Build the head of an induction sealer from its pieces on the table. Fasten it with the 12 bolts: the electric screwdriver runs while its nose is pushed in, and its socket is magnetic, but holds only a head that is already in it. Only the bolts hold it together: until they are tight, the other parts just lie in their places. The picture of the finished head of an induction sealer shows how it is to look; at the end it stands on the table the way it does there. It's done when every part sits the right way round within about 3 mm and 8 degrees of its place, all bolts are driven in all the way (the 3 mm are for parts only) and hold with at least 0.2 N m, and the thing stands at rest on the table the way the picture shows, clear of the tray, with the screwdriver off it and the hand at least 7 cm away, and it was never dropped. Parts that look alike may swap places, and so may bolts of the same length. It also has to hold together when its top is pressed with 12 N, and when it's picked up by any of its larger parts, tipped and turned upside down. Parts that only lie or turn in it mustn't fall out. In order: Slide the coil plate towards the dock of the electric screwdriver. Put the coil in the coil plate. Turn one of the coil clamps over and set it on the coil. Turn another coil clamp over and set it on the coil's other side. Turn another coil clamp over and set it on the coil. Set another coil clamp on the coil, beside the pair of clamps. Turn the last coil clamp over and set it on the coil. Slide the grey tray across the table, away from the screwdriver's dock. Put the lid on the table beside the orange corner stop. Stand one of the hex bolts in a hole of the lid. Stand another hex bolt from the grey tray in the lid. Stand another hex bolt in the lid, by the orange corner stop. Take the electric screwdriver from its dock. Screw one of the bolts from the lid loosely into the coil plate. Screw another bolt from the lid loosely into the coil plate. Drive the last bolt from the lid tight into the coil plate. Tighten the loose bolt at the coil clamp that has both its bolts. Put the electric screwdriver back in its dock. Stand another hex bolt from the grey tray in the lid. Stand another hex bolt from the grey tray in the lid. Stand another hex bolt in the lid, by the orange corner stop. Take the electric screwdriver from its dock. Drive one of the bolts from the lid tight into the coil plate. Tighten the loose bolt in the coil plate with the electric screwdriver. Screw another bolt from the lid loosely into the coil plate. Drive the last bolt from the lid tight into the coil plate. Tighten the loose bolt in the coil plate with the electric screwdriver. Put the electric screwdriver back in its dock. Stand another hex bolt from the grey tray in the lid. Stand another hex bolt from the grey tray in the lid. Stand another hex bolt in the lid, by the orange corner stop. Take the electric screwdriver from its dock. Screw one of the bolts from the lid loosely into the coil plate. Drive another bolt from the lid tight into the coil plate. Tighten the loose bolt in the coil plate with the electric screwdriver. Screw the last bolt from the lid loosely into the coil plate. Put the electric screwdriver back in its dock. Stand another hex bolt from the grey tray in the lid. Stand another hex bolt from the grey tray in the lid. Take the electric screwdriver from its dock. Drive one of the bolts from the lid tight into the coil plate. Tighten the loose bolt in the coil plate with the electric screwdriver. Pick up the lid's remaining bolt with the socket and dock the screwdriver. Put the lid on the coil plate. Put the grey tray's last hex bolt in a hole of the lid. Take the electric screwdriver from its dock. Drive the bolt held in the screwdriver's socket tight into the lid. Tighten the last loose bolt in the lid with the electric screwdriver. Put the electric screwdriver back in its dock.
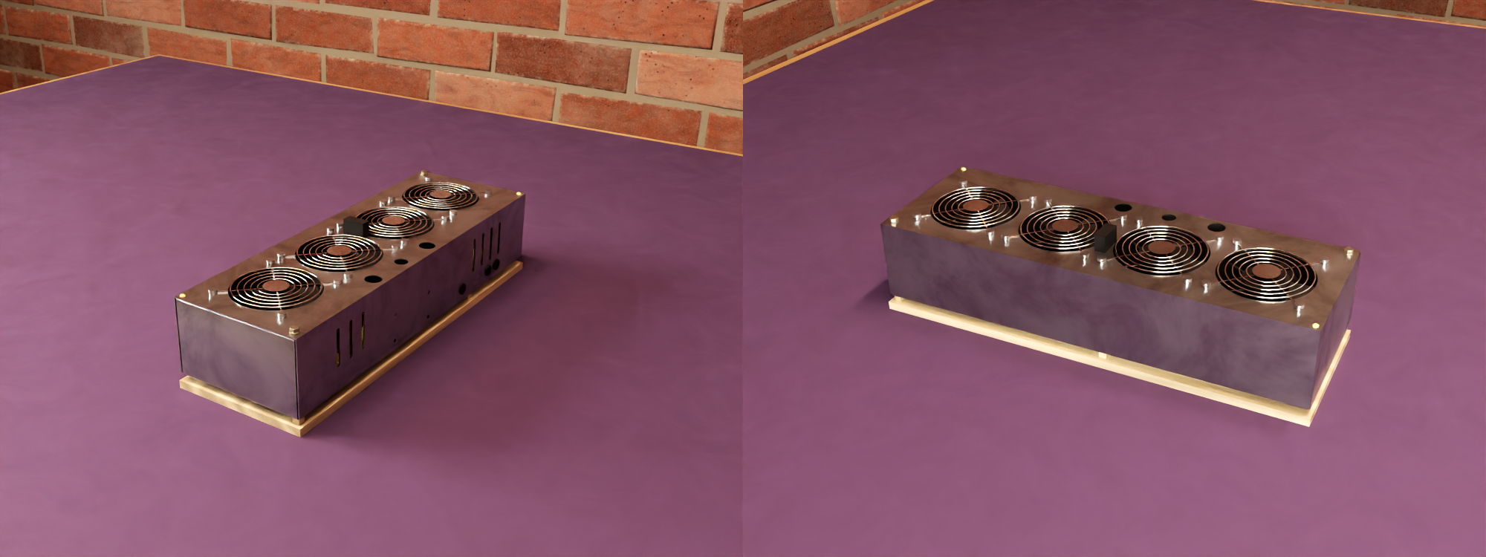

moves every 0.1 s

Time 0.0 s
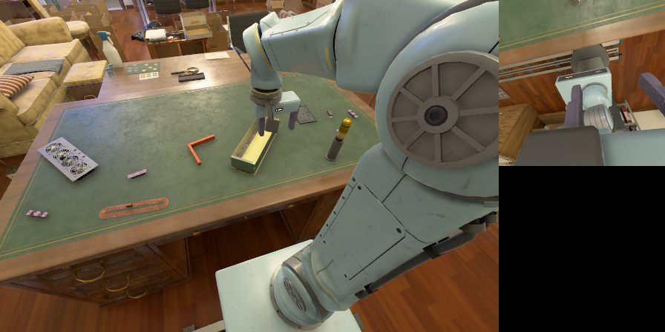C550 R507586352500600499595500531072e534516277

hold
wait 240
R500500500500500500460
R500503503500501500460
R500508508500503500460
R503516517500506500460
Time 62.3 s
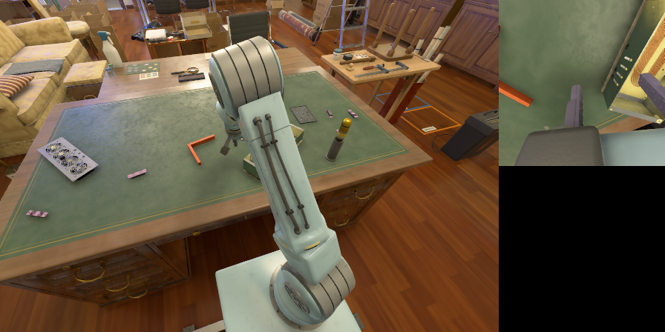C550 R482642399503597523599500489072e495538327

R446499490507483500500
R446499489507483500500
R446500488508483500500
R446500488508483501500
R445501489507484502500
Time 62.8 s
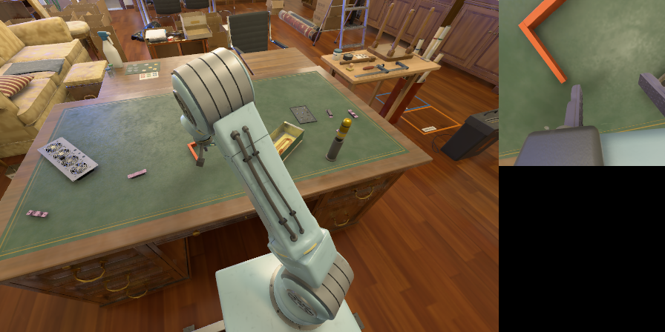C550 R453642393493593536598499521072e484540320

R445503489507484502500
R447506489507484503500
R455514490506486503500
R465523492504489502500
R477524494503493502500
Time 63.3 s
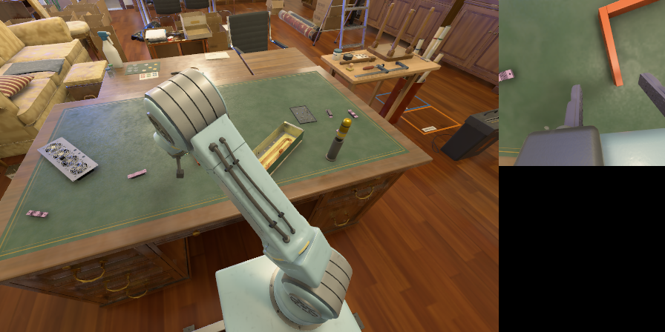C550 R427648387479588542589499546072e474547318

R488519497502496501500
R495511498
R498505499
hold
hold
hold
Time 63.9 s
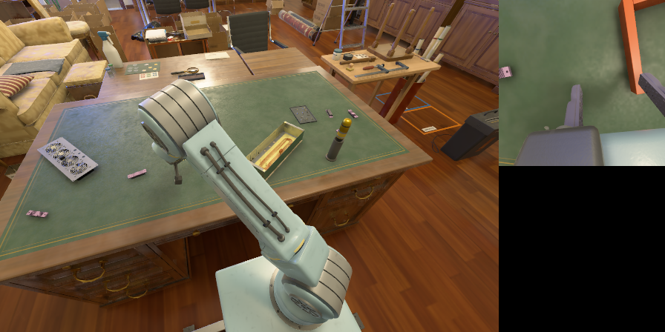C550 R424654386476587543587499550072e470550319

B500502500
B500510500
B500523501
B500536501
B501547501
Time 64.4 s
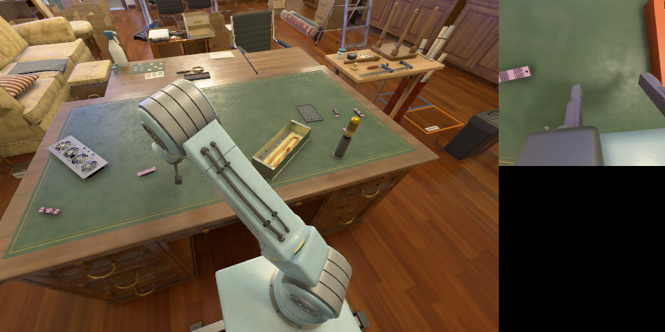C550 R424654386476587543587499550072e473550319

B501554501
B500559501
B500559501
B501555501
B501549501
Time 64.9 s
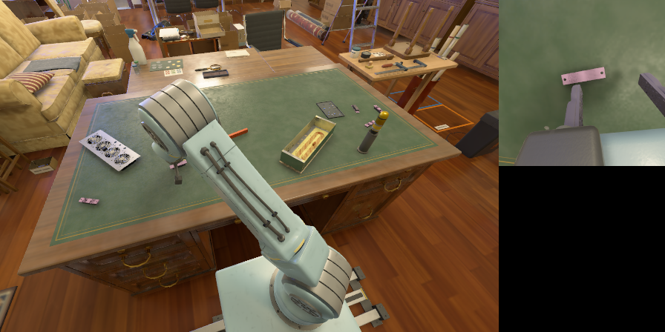C550 R424654386476587543587499549072e473550319

B500540501
B500528501
B501515500
hold
hold
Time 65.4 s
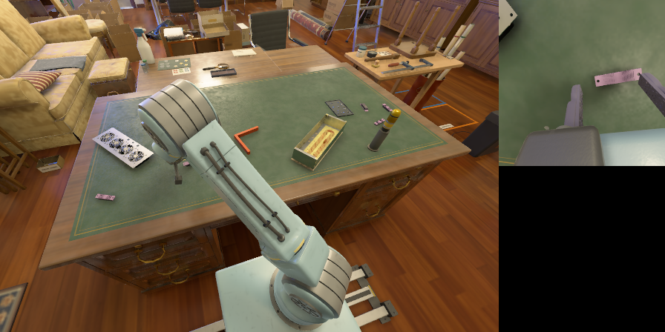C550 R424654386477587543587499549072e470550318

hold
hold
hold
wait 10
R503501501
R505503502
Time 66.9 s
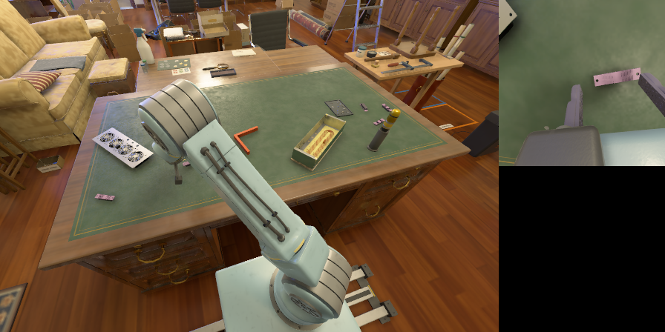C550 R424654386476587543587499550072e470550319

R506504502
R506504502
hold
R502501501
hold
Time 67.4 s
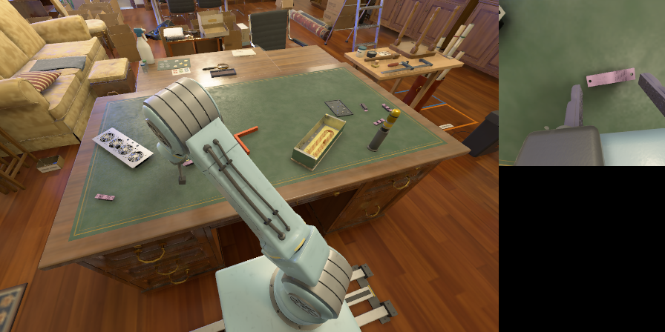C550 R427655387476587543587499550072e471550320

hold
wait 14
R500503501502500497500
R500508504504500493500
R499510504503500494500
R500508503
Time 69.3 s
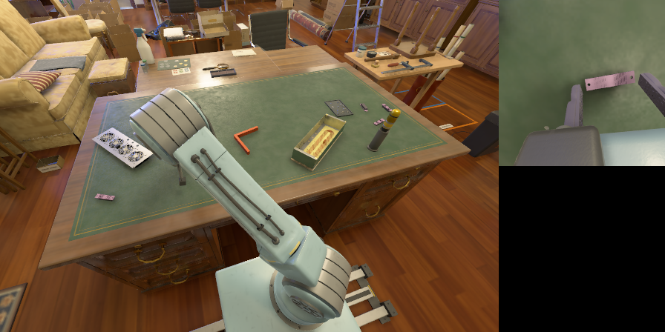C550 R427658388482587546586492550072e466554317

R502506501501501499500
R502505500
R502504500500500500500
R503501502
R502500501
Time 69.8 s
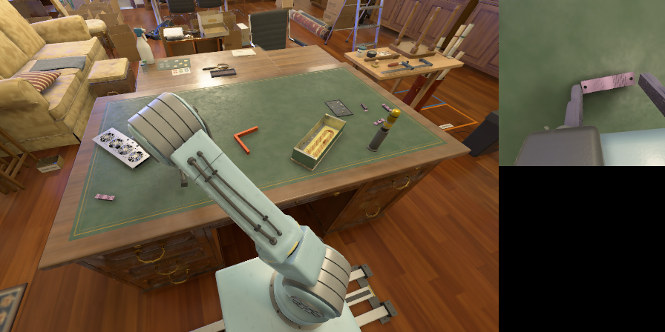C550 R428660389483587547587491549072e465555318

R502500501500500501500
R502501502499500502500
R502502502498500503500
R502503502498500504500
R501503501498500504500
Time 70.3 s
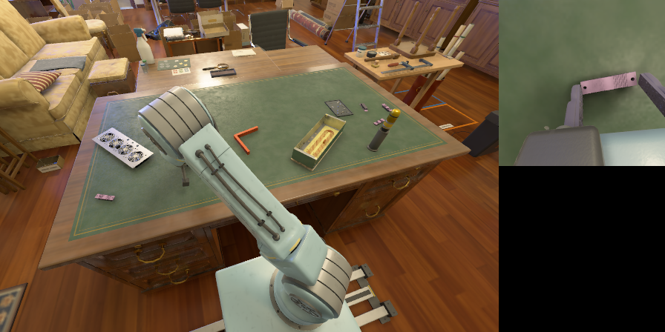C550 R429661389479587545587496549072e468554322

R501501500498500503500
R500501500
R500500500499500501500
hold
R500500500
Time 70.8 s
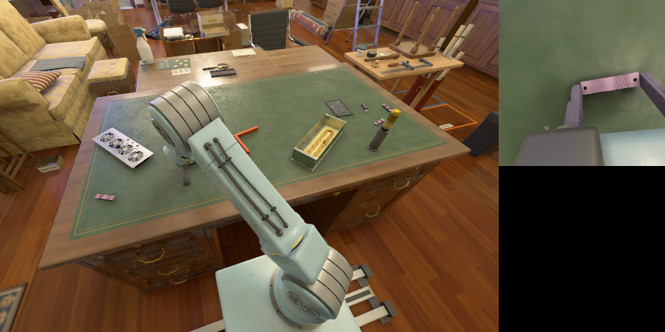C550 R429661389476587543587500549072e471554324

R499501500500500500490
R500500500
hold
hold
hold
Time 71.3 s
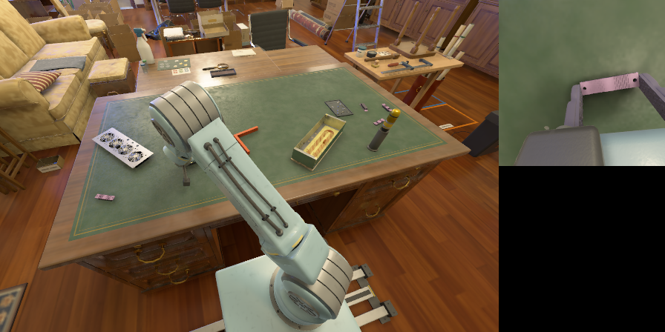C550 R429661389476587543587500549069e471554324

hold
R500500500500500500490
hold
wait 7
R500500500500499499500
R500499498496495497500
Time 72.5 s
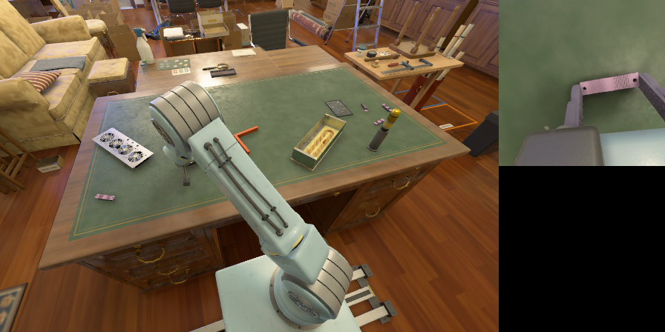C550 R429661389476587542587499550069e471554325

R501498497492490495500
R503497498489485492500
R503497497487482490500
R504497496486480487500
R505498496485478485500
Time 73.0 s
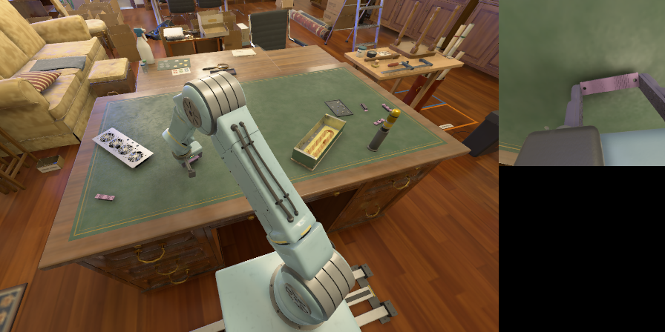C550 R430660387483597518570499572069e482555337

R505499496485477482500
R506500496486476480500
R506500496488474478500
R507500497491474477500
R507500497493474475500
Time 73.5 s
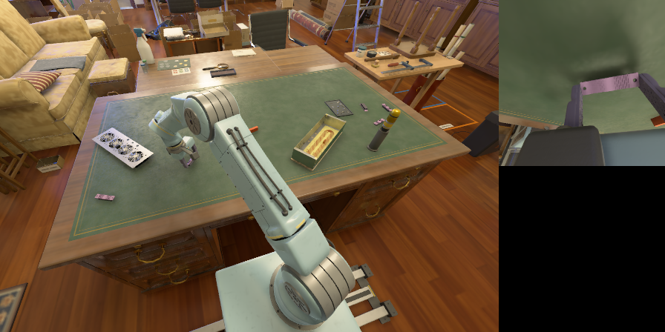C550 R433659386519598494529500596069e476567343

R507500497495474474500
R508501498498474474500
R508501499500475475500
R507502500502476477500
R506502501504477478500
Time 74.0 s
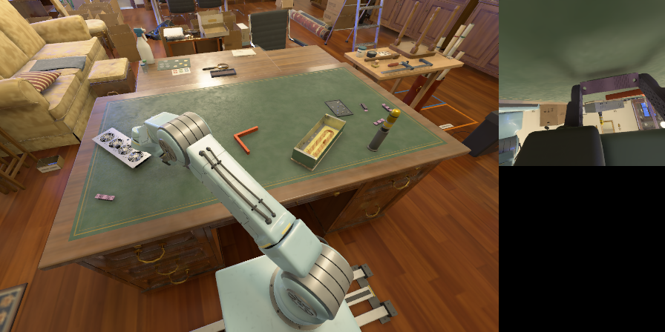C550 R437660385561579510482501598069e461578335

R506501501506479481500
R505501501506482484500
R504502500506485486500
R502503500505488489514
R501501500503493494500
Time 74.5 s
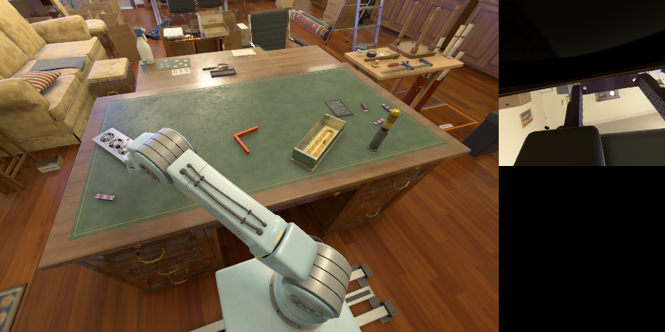C550 R440660386573557539453501588072e453581326

R501500501
hold
hold
hold
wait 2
R499498499499500502500
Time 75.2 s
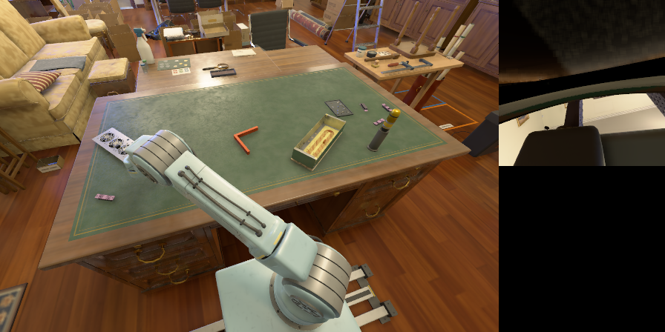C550 R440660386573556541451500587072e452581325

R499496499498500504500
R500494500494500512500
R501494501488500522500
R503492501484500529500
R503492500482500532500
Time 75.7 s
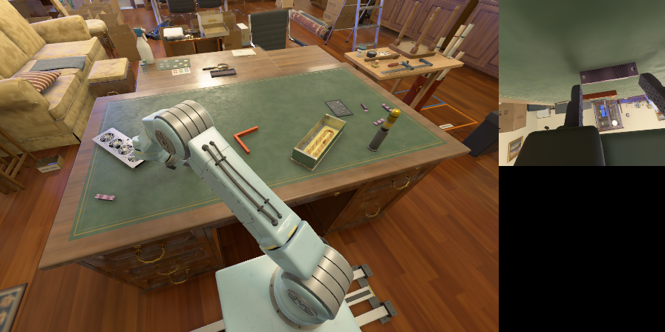C550 R440657386548584527450501587072e465567332

R502493500481500533500
R502496502482501532500
R502499503482501532488
R504501504482500532500e556496530
R505501505482500532500e552502527
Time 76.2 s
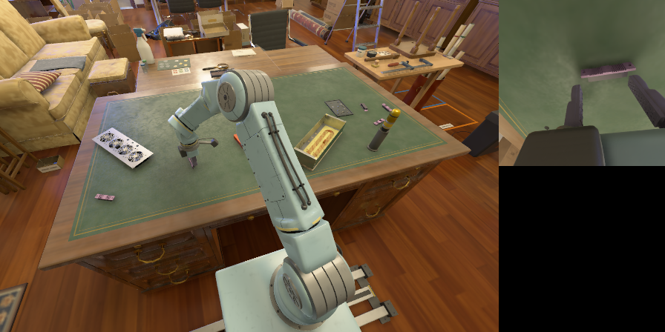C550 R442656387492600494450501587060e495557348

R503500505482501532500e550510528
R504500506483501531500e550518529
R504500505486501525500
R502500504490500518500
R501500503495500509500
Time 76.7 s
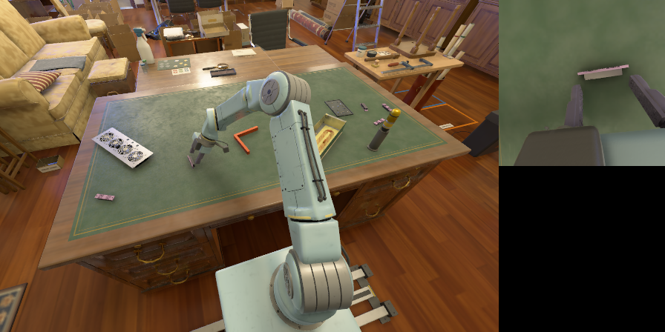C550 R443656389453583471450501587060e519566362

hold
hold
hold
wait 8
R499502499
R498506499500501500500
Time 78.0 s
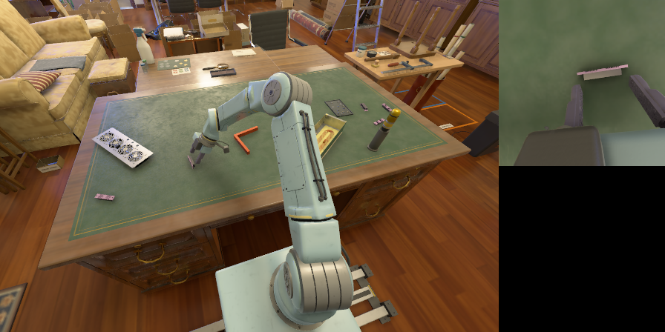C550 R443656389451582471450501587060e520567363

R496509498
R496509498
R496507498
R497505500
R497503501500500501494
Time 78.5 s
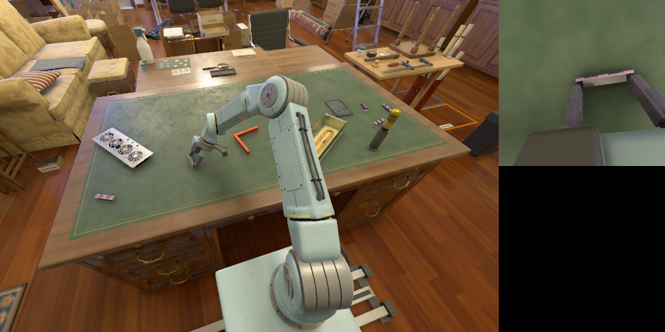C550 R441660388451582471451501587060e518569364

R498502502
R499501502500500500500
hold
hold
R500500500500500500490
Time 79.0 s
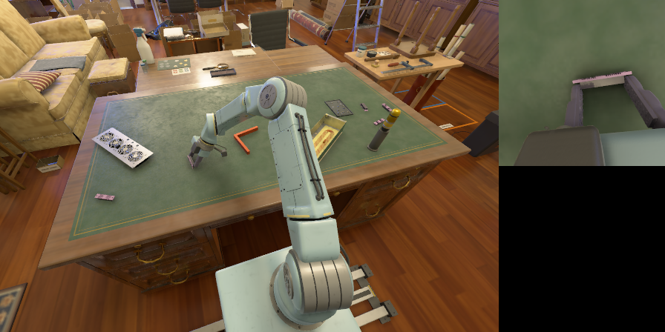C550 R440661389450582471451501587054e518570364

hold
hold
hold
hold
R500500500500500500490
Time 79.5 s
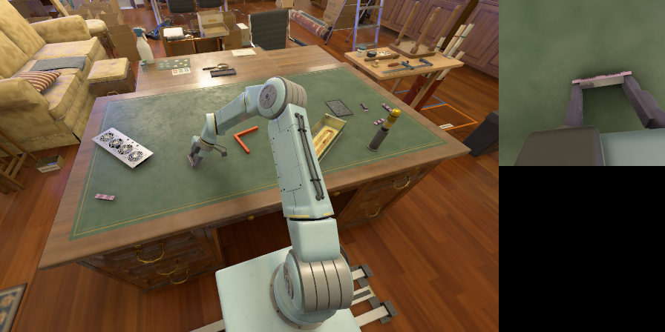C550 R440661389450582471451501587051e518570364

hold
hold
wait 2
R500499500501500498500
R500498500504500493500
R500497500507500487500
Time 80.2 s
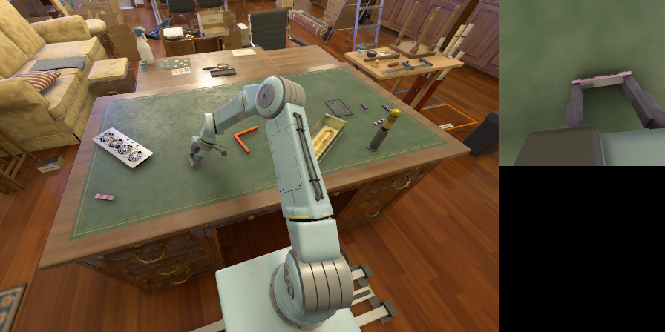C550 R440661389454584473451501587051e515568363

R500497500510500481500
R500497500512500478500
R499497500514500475500
R499498500516500472500
R499498500516499471500
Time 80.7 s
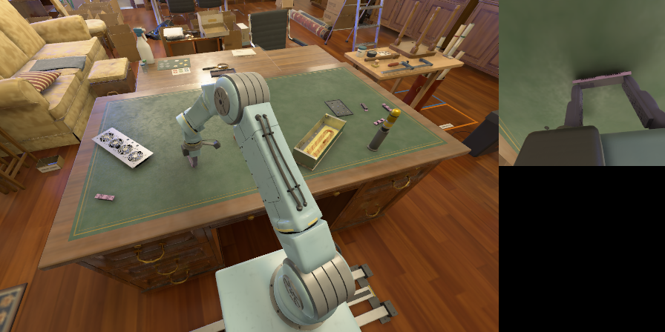C550 R440659389493600495452501588051e490559346

R500498499516499471500
R499499499517500470500
R498500499517500469500
R498501499517500469500
R499501498516499471500
